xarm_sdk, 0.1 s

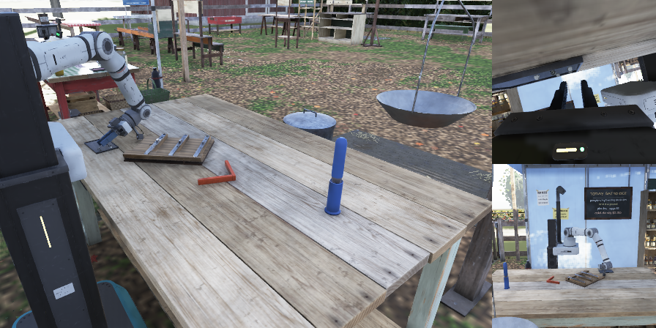R 397 -292 37, -21 89 -41, -97 -15 17, 25. Base. Camera -1024 8 578, 73 -53 -44, -59 -81 0
arm.set_servo_cartesian([396.7, -291.7, 37.2, 157.1, 63.8, -101.8])
arm.set_gripper_position(191)
base.move(0.0, 0.0, 0.0)

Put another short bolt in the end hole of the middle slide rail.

arm.set_servo_cartesian([398.3, -290.2, 33.8, 157.6, 63.9, -101.7])
base.move(-0.1, 0.0, 0.0)
